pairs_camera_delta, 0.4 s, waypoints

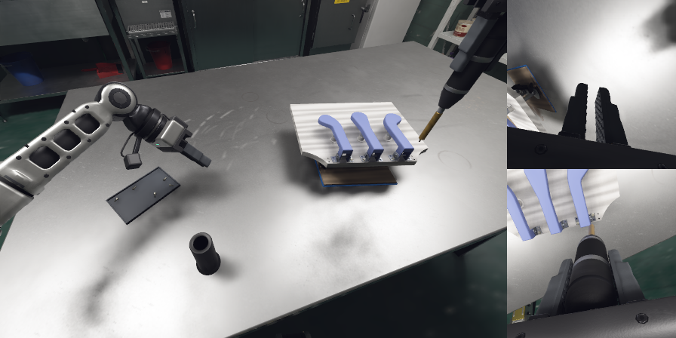R 356 -172 366, 0 67 74, 100 -3 2, 37. L -119 -19 540, 65 50 57, -63 -7 78, 11. Base. Head -4 48. Camera 1222, 0 -67 -74

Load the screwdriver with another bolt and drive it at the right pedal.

R: position x=+6 y=+29 z=+30 rotation rx=+0.3 ry=+0.3 rz=-0.2 grip=-10 | L: position x=-26 y=+11 z=+4 rotation rx=+18.3 ry=+10.9 rz=+25.7 | base forward=+0 left=+0 turn_left=+0.0 | head pan=-0.1 tilt=+0.0
